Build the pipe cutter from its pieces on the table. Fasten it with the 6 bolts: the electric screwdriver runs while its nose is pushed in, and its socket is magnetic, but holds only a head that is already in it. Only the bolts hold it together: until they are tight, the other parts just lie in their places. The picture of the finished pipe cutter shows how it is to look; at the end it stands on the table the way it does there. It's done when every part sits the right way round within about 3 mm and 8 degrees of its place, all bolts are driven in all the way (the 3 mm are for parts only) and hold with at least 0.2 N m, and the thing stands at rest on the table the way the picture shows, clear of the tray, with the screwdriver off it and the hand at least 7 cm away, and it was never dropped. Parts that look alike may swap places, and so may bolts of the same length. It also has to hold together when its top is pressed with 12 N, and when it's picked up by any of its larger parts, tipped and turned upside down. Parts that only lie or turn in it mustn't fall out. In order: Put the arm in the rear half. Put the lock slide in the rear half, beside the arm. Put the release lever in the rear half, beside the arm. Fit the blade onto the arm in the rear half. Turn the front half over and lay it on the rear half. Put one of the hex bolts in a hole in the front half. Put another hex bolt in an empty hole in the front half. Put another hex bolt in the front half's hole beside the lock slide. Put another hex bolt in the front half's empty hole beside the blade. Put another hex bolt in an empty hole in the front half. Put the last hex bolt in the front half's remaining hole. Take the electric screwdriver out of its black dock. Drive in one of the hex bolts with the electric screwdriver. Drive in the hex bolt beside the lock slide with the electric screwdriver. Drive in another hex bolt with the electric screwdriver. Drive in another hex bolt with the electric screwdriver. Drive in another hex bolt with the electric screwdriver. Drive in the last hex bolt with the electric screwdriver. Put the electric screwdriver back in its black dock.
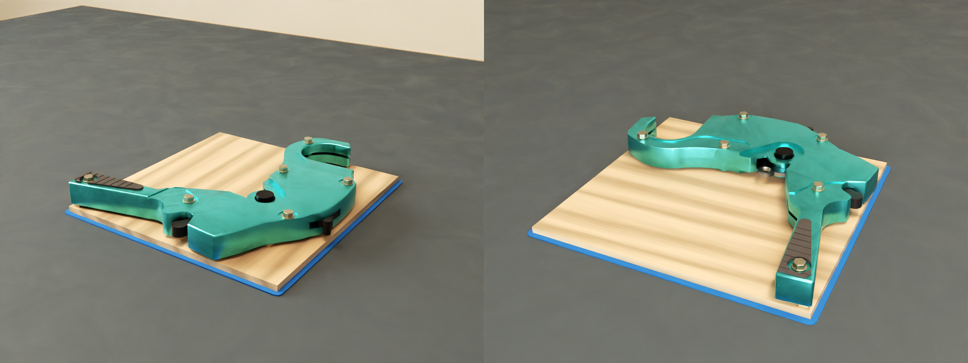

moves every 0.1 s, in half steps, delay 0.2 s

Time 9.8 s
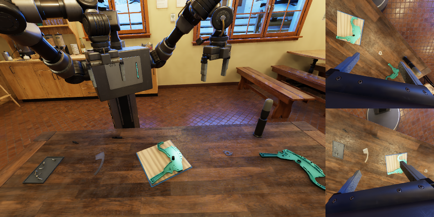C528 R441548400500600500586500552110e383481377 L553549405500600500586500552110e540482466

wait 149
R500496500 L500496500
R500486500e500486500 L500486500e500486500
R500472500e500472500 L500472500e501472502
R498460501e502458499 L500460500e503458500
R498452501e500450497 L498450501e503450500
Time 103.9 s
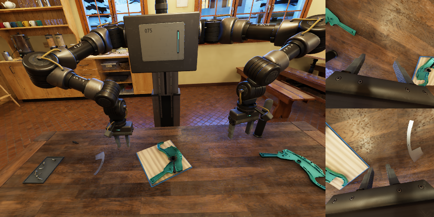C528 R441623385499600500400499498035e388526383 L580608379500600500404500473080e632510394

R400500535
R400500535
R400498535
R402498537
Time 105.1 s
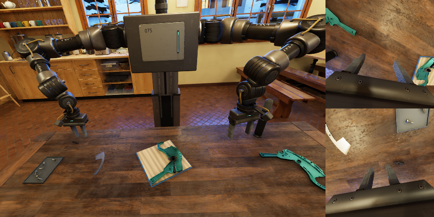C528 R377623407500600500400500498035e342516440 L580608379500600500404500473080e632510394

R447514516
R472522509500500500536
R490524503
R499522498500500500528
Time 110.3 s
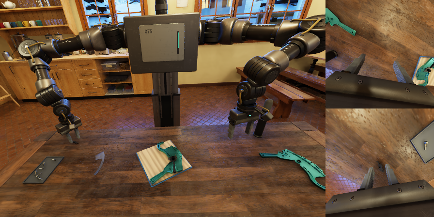C528 R365634411492600504446499416032e343518438 L580608379500600500404500473080e632510394

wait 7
R500502500500500500497
R498514501
R498526501500502500500
R498526501500502500497
R497518500
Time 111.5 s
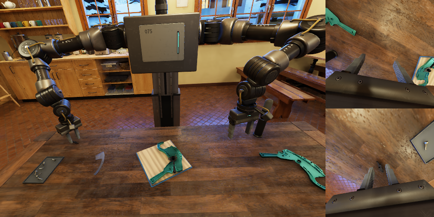C528 R365635411492600504446499416029e343519438 L580608379500600500404500473080e632510394

R498508501500500500497
hold
R500500500499500498497
R500500500
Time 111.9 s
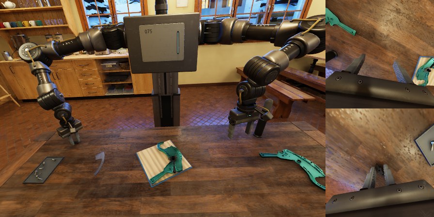C528 R365640411492600504445499416023e344521436 L580608379500600500404500473080e632510394

R500500500500500500497
hold
R500500500500500500497
hold
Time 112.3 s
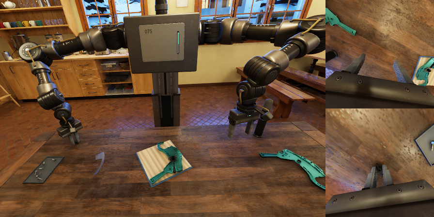C528 R365640411493600504445499416017e344521436 L580608379500600500404500473080e632510394

R500500500500500500497
hold
R500500500500500500497
hold
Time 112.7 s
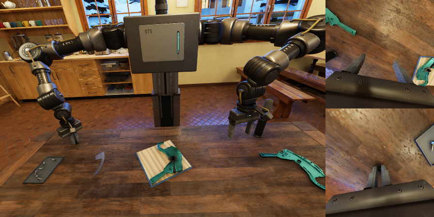C528 R365640411493600504445499416011e344521436 L580608379500600500404500473080e632510394

hold
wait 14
R500498500
R501482502
R501460502
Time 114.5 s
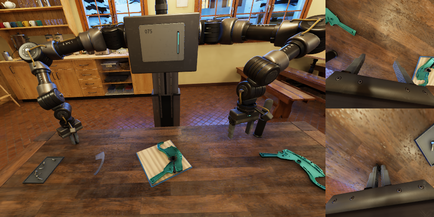C528 R365640411493600504445499416010e344521436 L580608379500600500404500473080e632510394

R504438502500502500500
R508422501500508500500
R528430496498520501500
R551450490497536502500
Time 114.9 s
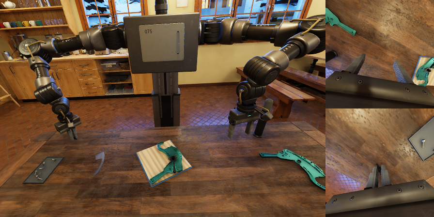C528 R366627412493600504443499418010e341516443 L580608379500600500404500473080e632510394

R573474486497550502500
R589492483497560500500
R598500482496566501500
R601502479496568501500
